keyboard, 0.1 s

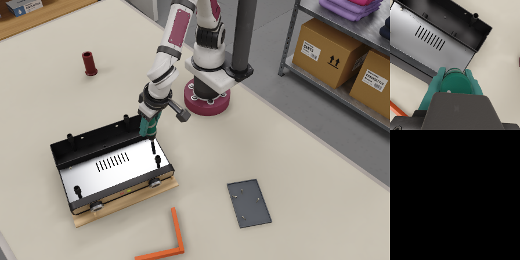R -119 768 666, -23 96 19, 60 -1 80, 35. Camera 970, 1 76 65, 100 -1 0

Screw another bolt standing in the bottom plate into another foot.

> a9 f2 w1 l4 x35
